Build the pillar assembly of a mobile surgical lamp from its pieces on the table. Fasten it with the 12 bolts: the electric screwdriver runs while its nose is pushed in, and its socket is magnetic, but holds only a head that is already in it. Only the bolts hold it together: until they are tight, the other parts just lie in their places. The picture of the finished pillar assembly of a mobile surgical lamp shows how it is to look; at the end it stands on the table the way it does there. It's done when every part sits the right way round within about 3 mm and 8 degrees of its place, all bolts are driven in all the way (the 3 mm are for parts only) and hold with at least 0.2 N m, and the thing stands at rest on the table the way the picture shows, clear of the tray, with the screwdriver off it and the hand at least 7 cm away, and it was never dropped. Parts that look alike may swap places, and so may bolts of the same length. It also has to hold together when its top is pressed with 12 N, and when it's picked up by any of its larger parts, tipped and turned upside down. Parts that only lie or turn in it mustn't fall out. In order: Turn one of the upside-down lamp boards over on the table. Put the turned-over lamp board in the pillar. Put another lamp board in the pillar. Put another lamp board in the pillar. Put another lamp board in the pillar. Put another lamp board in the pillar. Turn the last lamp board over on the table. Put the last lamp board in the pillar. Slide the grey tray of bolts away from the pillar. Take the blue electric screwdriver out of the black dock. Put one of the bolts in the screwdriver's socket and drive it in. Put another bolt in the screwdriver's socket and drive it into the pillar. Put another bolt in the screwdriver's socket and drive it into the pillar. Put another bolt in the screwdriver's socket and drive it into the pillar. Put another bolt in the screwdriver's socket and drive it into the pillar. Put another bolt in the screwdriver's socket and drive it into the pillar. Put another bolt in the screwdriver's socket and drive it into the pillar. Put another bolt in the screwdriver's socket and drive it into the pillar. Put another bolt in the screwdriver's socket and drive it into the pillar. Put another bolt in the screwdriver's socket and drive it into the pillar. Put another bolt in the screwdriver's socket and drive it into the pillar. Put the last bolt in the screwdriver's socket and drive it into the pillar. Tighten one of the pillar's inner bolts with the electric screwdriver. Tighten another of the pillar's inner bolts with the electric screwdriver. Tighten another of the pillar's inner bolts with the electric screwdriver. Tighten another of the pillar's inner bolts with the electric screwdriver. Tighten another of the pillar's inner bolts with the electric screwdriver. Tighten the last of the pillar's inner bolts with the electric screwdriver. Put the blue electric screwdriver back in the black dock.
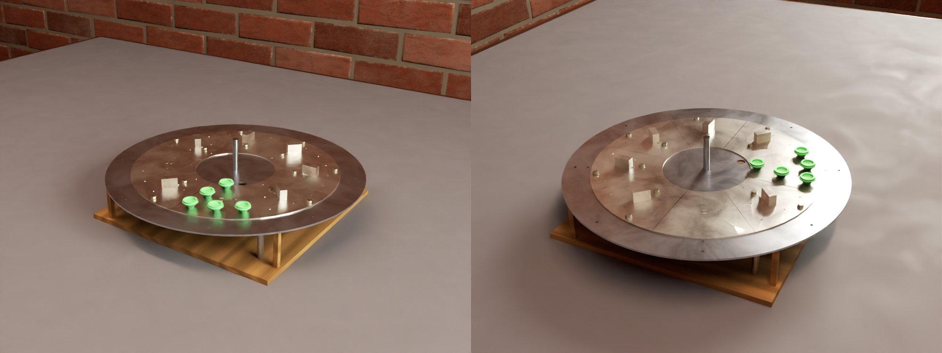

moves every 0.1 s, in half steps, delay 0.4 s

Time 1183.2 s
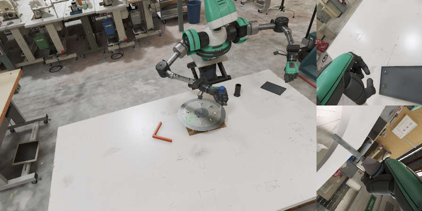C541 R571723495519509402597513520000t535564603i520537569m506536569r491532564l478530562e480715596 L690744563500600500525500597002t518465606i518440608m506457574r490460566l479461560e711688669

R532504507494500531500l500509486
R522504505495500522500
R511504504497500513500
R504498502
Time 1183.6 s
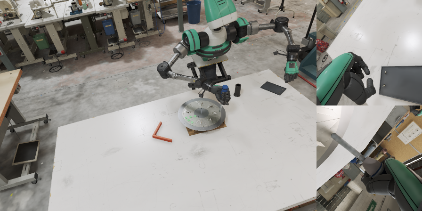C541 R576723496517509402594529519000t535564603i520537569m506536569r491532564l478530562e484718594 L691744563500600500525500597002t518465606i518440608m506457574r490460566l479461560e711689669

R497494500499500498500i500507487
R482484497501500486500
R469474494504500473500
R462464492506500466500
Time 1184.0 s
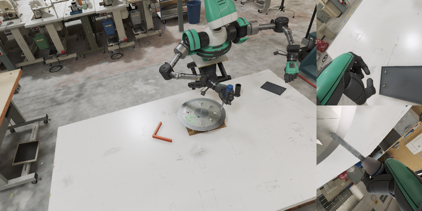C541 R579723497517509402590540519000t535564603i520537569m506536569r491531564l478530562e487718592 L691744563500600500525500597002t518465606i518440608m506457574r490460566l479461560e711689669

R464468494506500469500
R479478497503500482500
R494492499i501507487l501510487
hold
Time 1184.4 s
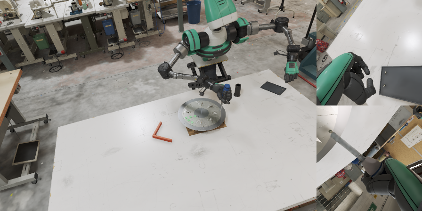C541 R574719495518508402595524519000t535564603i520537569m506536569r491531564l478530562e482716595 L690744563500600500525500597002t518465606i518440608m506457574r490460566l479461560e711689669

Rm499507488
hold
hold
hold
